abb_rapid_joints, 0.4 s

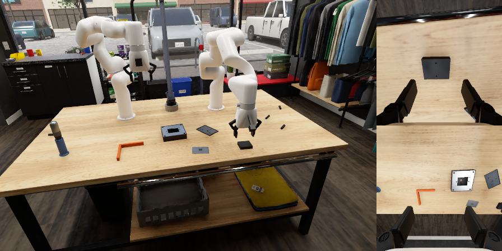R joints 61 -33 -24 127 -13 84 -138, 351 -175 333, 1 0 -100, 0 100 0, 89. L joints 21 27 -22 109 14 46 -13, 603 320 74, -1 0 -100, -8 -100 0, 82. Camera 1522 -112 629, -88 14 -45, 17 98 -4
T_ROB_R: MoveAbsJ [61.2,-32.8,-24.3,126.5,-13.0,84.0,-138.3], vmax, fine, tool0;
T_ROB_R: g_MoveTo 89.0;
T_ROB_L: MoveAbsJ [20.6,27.2,-21.6,109.5,13.8,46.2,-12.8], vmax, fine, tool0;
T_ROB_L: g_MoveTo 81.5;

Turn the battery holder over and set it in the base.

T_ROB_L: MoveAbsJ [20.4,27.9,-21.4,109.9,14.3,44.7,-12.6], vmax, fine, tool0;
